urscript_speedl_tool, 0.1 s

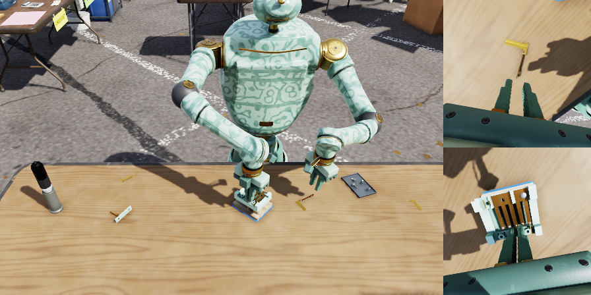R 95 857 792, 0 100 1, 76 1 -65, 5. L 336 867 860, -2 100 4, -49 -5 87, 20. Base. Camera 1695, 0 63 78, 100 0 0

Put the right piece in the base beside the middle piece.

speedl(in_tool([0.010, -0.010, -0.141, 0.00, 0.00, 0.00]), a=5) # right
rq_move(238) # right
speedl(in_tool([0.000, 0.000, 0.000, 0.00, 0.00, 0.00]), a=5) # left
rq_move(210) # left
set_base([0.000, 0.000, 0.00])
